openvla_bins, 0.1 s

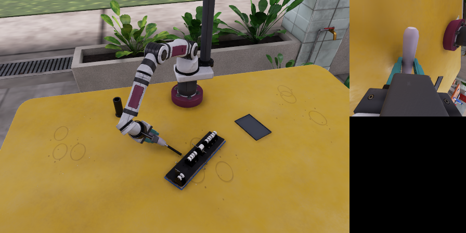R -91 91 1104, 32 25 91, 53 -85 4, 29. Camera 860, -2 -73 -68

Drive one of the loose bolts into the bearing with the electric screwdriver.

130 128 127 128 128 128 0
